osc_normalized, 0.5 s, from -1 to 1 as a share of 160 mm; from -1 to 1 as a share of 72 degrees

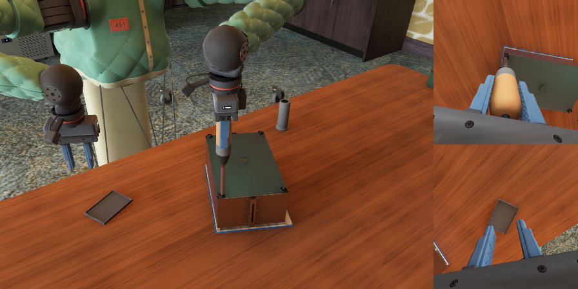R 658 -378 210, -1 1 -100, -47 -88 -1, 34. L 866 -105 297, 0 -1 -100, -87 50 0, 35. Camera 1476 -539 791, -68 46 -57, 56 83 0

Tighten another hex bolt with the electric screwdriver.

[0.000, -0.001, 0.000, 0.000, 0.000, 0.000, 0.38, -0.028, 0.001, -0.001, 0.002, 0.002, 0.000, 0.54]
